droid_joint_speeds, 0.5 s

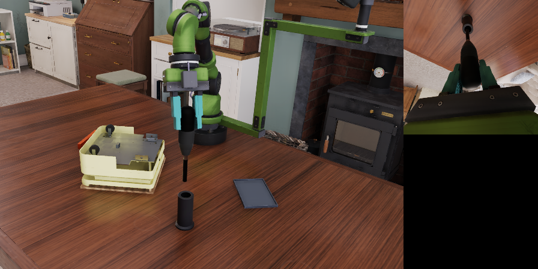R joints -25 31 12 63 -21 80 -45, 458 325 1035, 19 29 -94, -83 55 0, 37. Camera 1057 870 1362, -70 -59 -40, -66 75 5

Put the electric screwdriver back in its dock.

[0.02, 0.10, 0.03, 0.35, 0.16, -0.55, 0.18, 0.71]
